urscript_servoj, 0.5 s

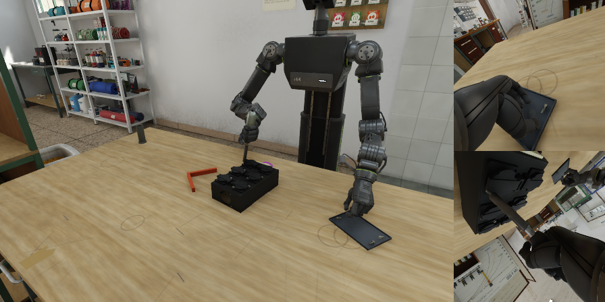R joints 19 29 -43 113 -19 -38 -51, 574 -98 199, 96 -28 0, 27 92 -29, 0, tips 30 53 86, 17 30 59, 4 26 62, -7 23 59, -18 23 58. L joints 14 14 7 84 17 -59 24, 579 309 28, 15 -31 -94, -90 -44 0, 5, tips 14 -27 90, 15 -53 92, 5 -36 63, -8 -34 55, -18 -33 50. Torso joints 751. Base. Camera 1338 426 577, -72 -55 -42, -59 81 -5
servoj([0.3247, 0.5126, -0.7571, 1.9654, -0.3233, -0.6653, -0.8965]) # right
rq_move(255) # right
set_thumb([0.030, 0.053, 0.086]) # right
set_index([0.017, 0.030, 0.059]) # right
set_middle([0.004, 0.026, 0.062]) # right
set_ring([-0.007, 0.023, 0.059]) # right
set_little([-0.018, 0.023, 0.058]) # right
servoj([0.2438, 0.2366, 0.1164, 1.4693, 0.2916, -1.0212, 0.4124]) # left
rq_move(238) # left
set_thumb([0.014, -0.027, 0.090]) # left
set_index([0.015, -0.053, 0.092]) # left
set_middle([0.005, -0.036, 0.063]) # left
set_ring([-0.008, -0.034, 0.055]) # left
set_little([-0.018, -0.033, 0.050]) # left
set_torso([0.751])
set_base([0.000, 0.000, 0.0000])

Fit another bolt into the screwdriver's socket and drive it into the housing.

servoj([0.3720, 0.5752, -0.7394, 1.9351, -0.1248, -0.6155, -0.8443]) # right
set_thumb([0.029, 0.055, 0.085]) # right
set_index([0.017, 0.037, 0.047]) # right
set_middle([0.004, 0.039, 0.049]) # right
set_ring([-0.009, 0.037, 0.045]) # right
set_little([-0.019, 0.034, 0.036]) # right
servoj([0.2430, 0.2368, 0.1167, 1.4707, 0.2921, -1.0214, 0.4123]) # left
set_thumb([0.014, -0.026, 0.090]) # left
set_index([0.015, -0.052, 0.092]) # left
set_middle([0.005, -0.037, 0.062]) # left
set_little([-0.017, -0.032, 0.050]) # left
set_base([0.000, 0.000, 0.0001])
